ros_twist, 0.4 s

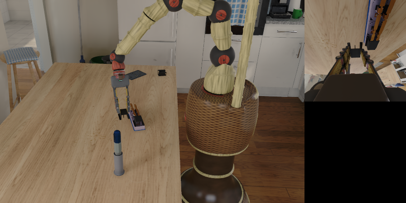R 544 125 112, -15 48 -87, -95 -30 0, 37. Base. Camera 330 1503 944, 4 -87 -49, -100 -5 1

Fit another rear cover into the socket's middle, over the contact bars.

twist: {linear: {x: -0.010, y: -0.014, z: -0.002}, angular: {x: 0.00, y: 0.04, z: 0.00}}
gripper: {position: 0.027}
cmd_vel: {linear: {x: 0.000, y: 0.000}, angular: {z: 0.000}}
